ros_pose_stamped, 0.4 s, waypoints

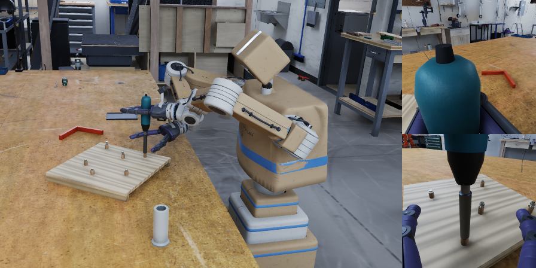R 500 -48 846, 89 40 -20, 41 -91 0, 126, tips 0 -75 146, 0 74 147. L 540 -87 968, 85 -53 -7, -53 -85 0, 0, tips 0 -22 143, 0 -30 158. Base. Camera 675 1410 1440, -24 -90 -35, -97 24 5
right_pose: {position: {x: 0.5001, y: -0.0484, z: 0.8456}, orientation: {x: -0.758, y: -0.164, z: -0.618, w: 0.134}}
right_gripper: {position: 0.1261}
right_thumb: {thumb_x: 0.0000, thumb_y: -0.0745, thumb_z: 0.1461}
right_index: {index_x: 0.0000, index_y: 0.0739, index_z: 0.1467}
left_pose: {position: {x: 0.5405, y: -0.0866, z: 0.9677}, orientation: {x: 0.702, y: -0.200, z: 0.657, w: 0.190}}
left_gripper: {position: 0.0000}
left_thumb: {thumb_x: 0.0000, thumb_y: -0.0224, thumb_z: 0.1433}
left_index: {index_x: 0.0000, index_y: -0.0304, index_z: 0.1575}
base: {forward: 0.0000, left: 0.0000, turn_left: 0.000}

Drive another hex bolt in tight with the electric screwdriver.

right_pose: {position: {x: 0.5001, y: -0.0483, z: 0.8457}, orientation: {x: -0.758, y: -0.165, z: -0.616, w: 0.136}}
right_thumb: {thumb_x: 0.0000, thumb_y: -0.0738, thumb_z: 0.1461}
right_index: {index_x: 0.0000, index_y: 0.0744, index_z: 0.1468}
left_pose: {position: {x: 0.5400, y: -0.0868, z: 0.9693}, orientation: {x: 0.698, y: -0.200, z: 0.660, w: 0.192}}
left_thumb: {thumb_x: 0.0040, thumb_y: -0.0574, thumb_z: 0.1094}
left_index: {index_x: -0.0040, index_y: 0.0252, index_z: 0.1394}
base: {forward: 0.0001, left: 0.0002, turn_left: -0.001}
